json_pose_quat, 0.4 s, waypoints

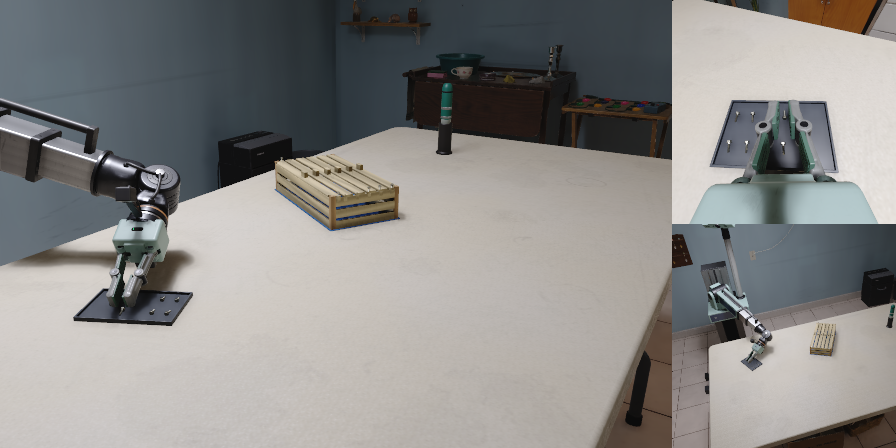R 663 121 28, 48 -77 -42, -85 -53 0, 11. Base. Camera 1403 -390 449, -53 77 -35, 82 57 -1
{"arm": {"position": [0.663, 0.121, 0.028], "rotation": [0.261, 0.736, -0.411, 0.471], "gripper": 0.011}, "base": [0.000, 0.000, 0.000]}

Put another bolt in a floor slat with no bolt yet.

{"arm": {"position": [0.664, 0.121, 0.021]}}
